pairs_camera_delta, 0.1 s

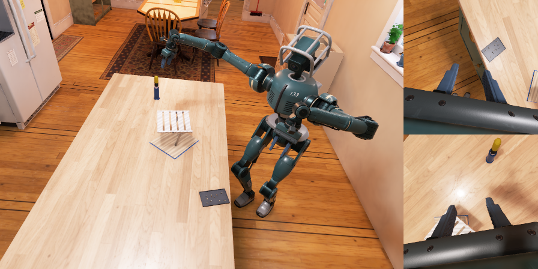R -232 -452 1725, -34 62 71, 50 -52 69, 56. L 340 74 1208, -39 85 36, -78 -51 37, 46. Base. Camera 1180, 9 -76 -64

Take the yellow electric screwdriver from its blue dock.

R: position x=+0 y=+0 z=+0 | L: position x=+0 y=+0 z=+0 | base forward=-32 left=-35 turn_left=+2.0
